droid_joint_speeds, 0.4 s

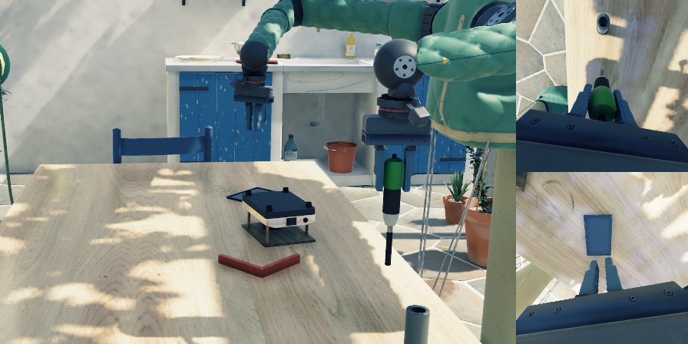R joints 97 45 -108 117 88 -76 14, 677 -147 212, 1 0 -100, 84 -54 0, 13. L joints 47 99 -55 104 93 -80 -90, 546 773 272, 0 2 -100, 99 -11 0, 36. Torso joints 719. Camera 951 1983 593, -13 -96 -24, -99 13 2

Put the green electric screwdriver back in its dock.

[0.00, 0.00, 0.00, 0.00, 0.00, 0.00, 0.00, 0.88, -0.03, 0.02, -0.03, -0.40, 0.08, 0.03, -0.42, 1.00, -0.001]
